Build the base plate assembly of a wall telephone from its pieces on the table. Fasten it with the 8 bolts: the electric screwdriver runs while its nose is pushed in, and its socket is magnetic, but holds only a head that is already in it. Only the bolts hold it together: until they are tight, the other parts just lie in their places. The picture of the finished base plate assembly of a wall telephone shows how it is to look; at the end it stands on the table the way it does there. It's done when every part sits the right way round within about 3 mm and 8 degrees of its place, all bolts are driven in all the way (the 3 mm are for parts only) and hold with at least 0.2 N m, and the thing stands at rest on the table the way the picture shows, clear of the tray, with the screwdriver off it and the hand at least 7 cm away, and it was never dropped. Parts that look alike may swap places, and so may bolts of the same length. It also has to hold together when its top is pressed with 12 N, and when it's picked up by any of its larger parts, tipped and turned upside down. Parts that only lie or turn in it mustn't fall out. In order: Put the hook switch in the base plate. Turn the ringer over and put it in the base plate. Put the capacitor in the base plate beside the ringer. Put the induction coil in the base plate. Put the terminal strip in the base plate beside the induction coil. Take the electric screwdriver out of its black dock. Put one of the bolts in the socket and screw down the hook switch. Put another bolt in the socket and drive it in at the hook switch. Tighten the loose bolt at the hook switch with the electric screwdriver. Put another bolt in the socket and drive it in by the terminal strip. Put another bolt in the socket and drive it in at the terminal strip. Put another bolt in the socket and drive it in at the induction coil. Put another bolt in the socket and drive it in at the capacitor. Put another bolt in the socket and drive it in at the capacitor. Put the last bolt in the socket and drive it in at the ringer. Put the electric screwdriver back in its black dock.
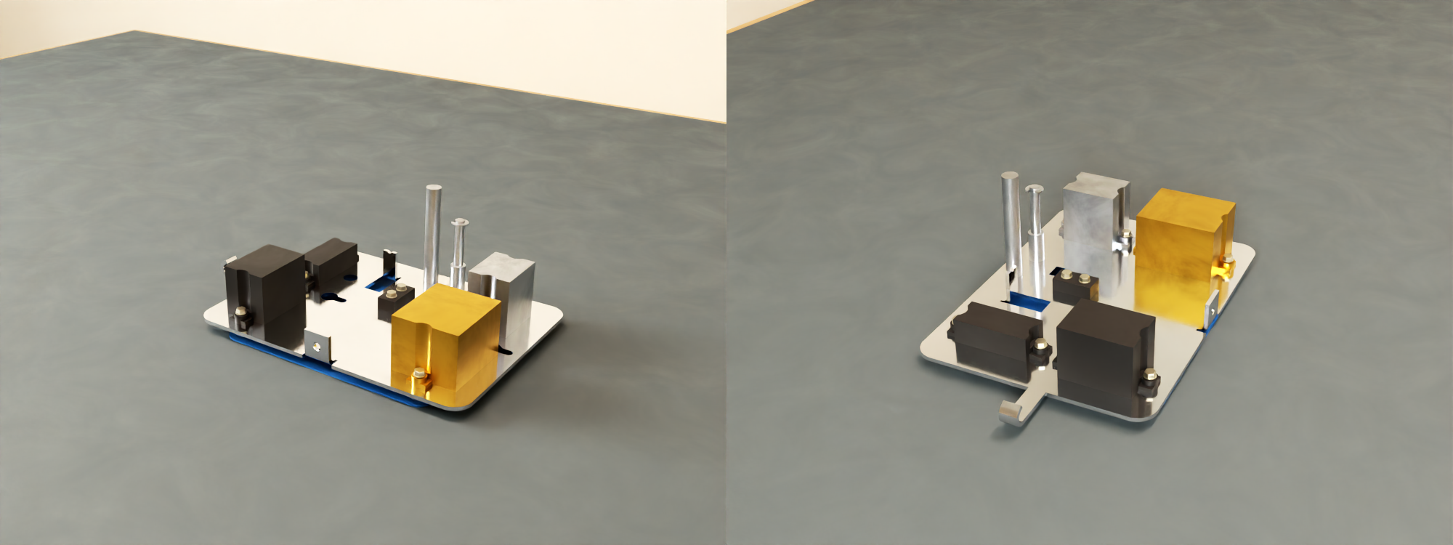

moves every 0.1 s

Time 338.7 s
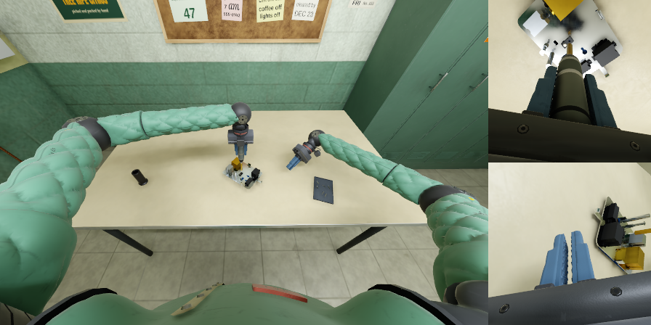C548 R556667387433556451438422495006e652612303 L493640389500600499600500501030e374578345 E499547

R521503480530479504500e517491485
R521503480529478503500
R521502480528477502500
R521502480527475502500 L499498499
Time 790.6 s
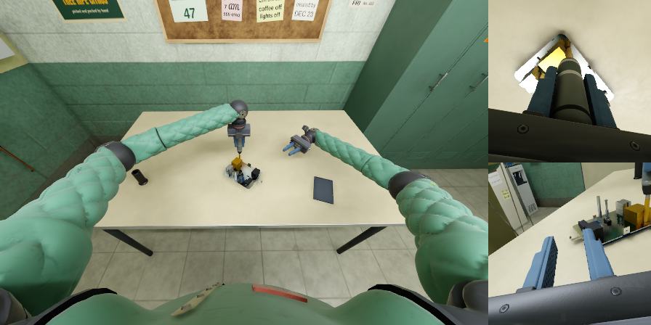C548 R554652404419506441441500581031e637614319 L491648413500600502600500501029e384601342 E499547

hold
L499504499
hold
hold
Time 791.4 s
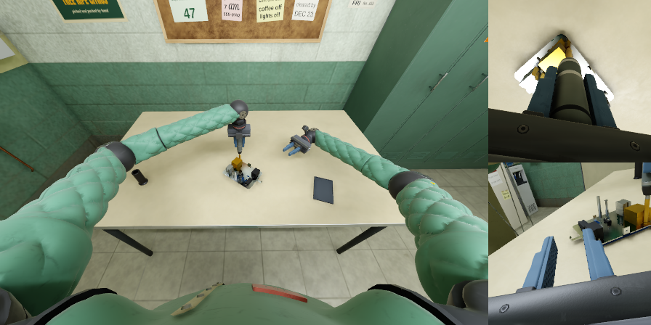C548 R554652404419506441441500581031e637614319 L491649413500600503600500501029e384601343 E499547

L499504499
hold
hold
hold
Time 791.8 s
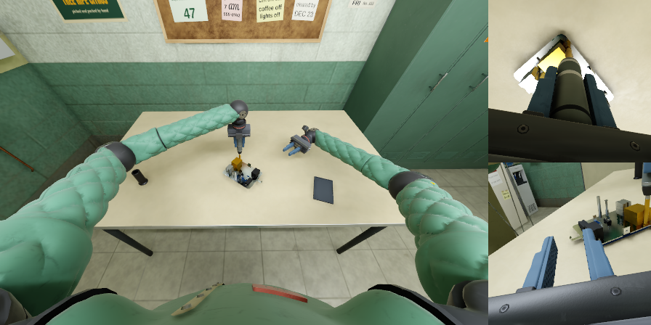C548 R554652404419506441441500581031e637614319 L491649413500600502600500502029e384601342 E499547

L499504498
hold
hold
L499505499
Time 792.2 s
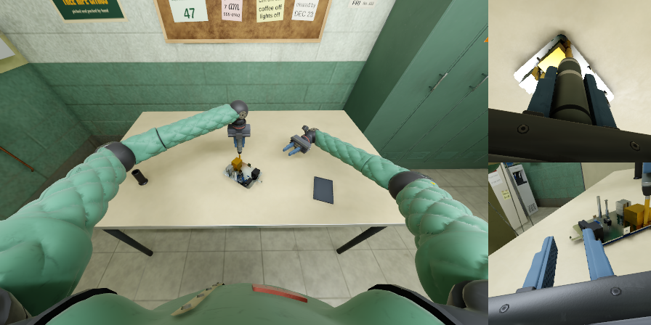C548 R554652404419506441441500581031e637614319 L491649413500600503600500501029e384601342 E499547

hold
hold
hold
hold
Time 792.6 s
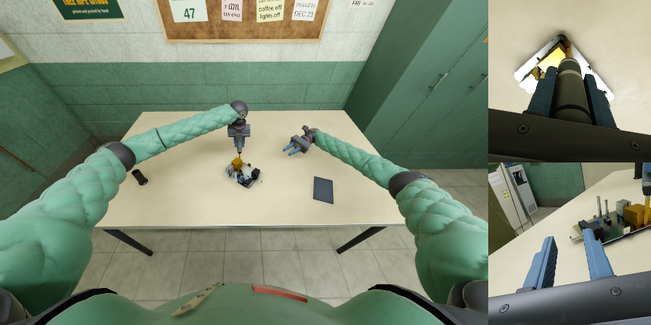C548 R554652404419506441441500581031e636614319 L491649413500600502600500501029e384601343 E499547

hold
hold
Le560613458
hold
L497507498
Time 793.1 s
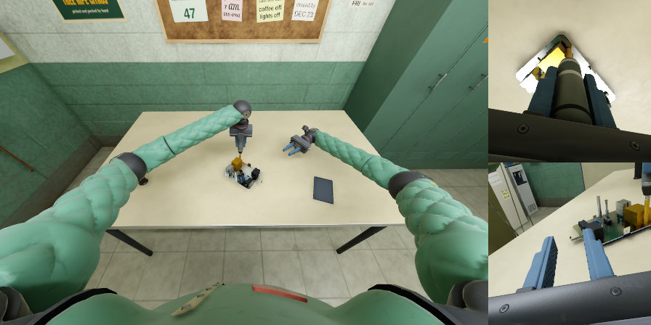C548 R554652404419506441441500581031e637614319 L492648413496600503600504500029e394617339 E499547

hold
hold
hold
hold
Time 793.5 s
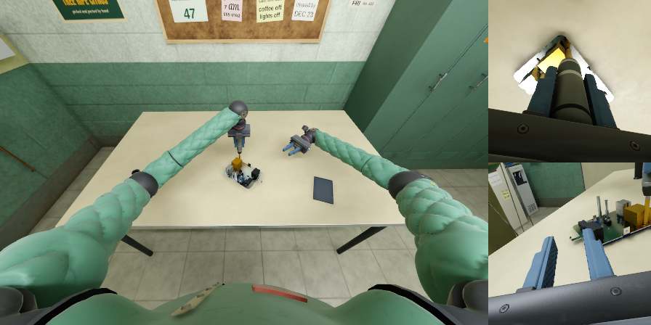C548 R553652404419506441441500581031e636614319 L491649413500600503600500502029e398629332 E499547

hold
hold
hold
hold
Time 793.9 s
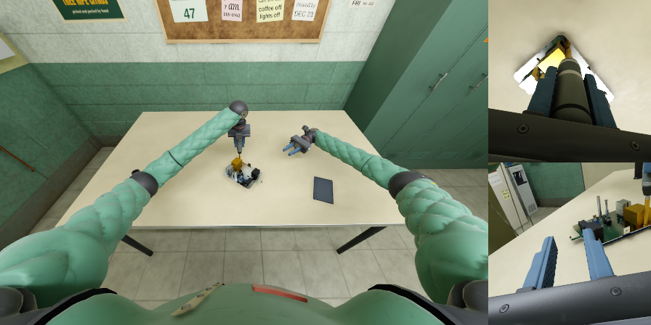C548 R554652404419506441441500581031e636614319 L491649413500600503600500501029e398629332 E499547

hold
hold
hold
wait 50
L499504498
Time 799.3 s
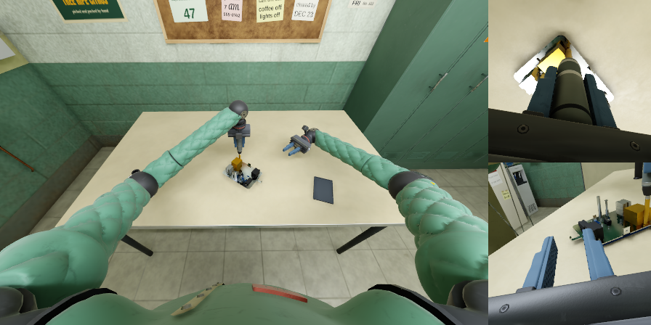C548 R554652404419506441441500581031e636614319 L491649413500600503600500501029e398629332 E499547

L499503498e501497503
L499501498e498492505
L499498498e497489507
L499495498e497488508
